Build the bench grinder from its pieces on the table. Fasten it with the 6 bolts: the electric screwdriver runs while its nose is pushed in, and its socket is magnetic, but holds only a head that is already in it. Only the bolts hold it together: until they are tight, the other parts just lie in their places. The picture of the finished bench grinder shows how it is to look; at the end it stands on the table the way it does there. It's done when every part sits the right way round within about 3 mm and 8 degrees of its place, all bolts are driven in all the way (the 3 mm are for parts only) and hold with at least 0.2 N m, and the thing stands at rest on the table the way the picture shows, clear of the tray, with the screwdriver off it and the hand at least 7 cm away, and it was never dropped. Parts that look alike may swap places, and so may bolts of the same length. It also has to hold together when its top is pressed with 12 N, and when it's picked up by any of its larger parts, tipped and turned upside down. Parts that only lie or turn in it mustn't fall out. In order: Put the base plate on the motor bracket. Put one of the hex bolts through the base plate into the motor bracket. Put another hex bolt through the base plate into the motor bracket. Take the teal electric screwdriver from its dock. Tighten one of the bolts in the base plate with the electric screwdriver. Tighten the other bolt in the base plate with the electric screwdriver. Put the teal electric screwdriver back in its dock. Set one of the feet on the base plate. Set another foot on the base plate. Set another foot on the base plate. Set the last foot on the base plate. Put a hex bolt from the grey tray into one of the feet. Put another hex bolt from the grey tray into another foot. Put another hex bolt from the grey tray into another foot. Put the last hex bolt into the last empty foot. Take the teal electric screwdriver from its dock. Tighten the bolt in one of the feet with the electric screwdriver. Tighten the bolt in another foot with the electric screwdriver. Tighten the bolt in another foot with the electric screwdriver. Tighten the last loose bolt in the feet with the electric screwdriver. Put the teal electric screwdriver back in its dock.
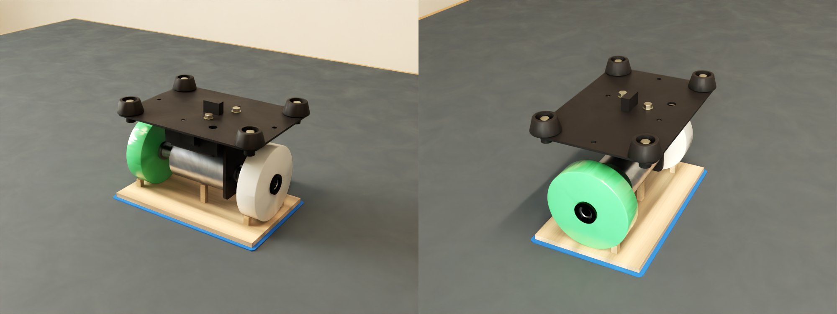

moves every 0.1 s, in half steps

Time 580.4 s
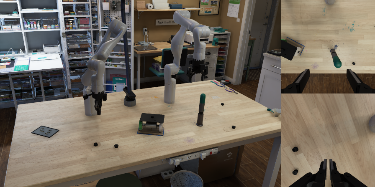C523 R430691614501600500501500600007e461563667 L593644640503600499594498533085e571549715

R393512493
R394510492501498502500
R394510492501496502500
R394512492
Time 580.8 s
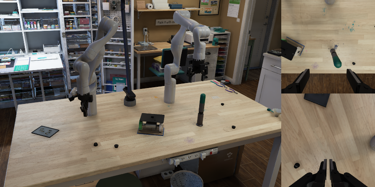C523 R408693612501600500499500600007e448558652 L593644640503600499594498533085e571549715

R398514496499498503500
R402514496499498503500
R403514494e451508428
R401512492501498502500
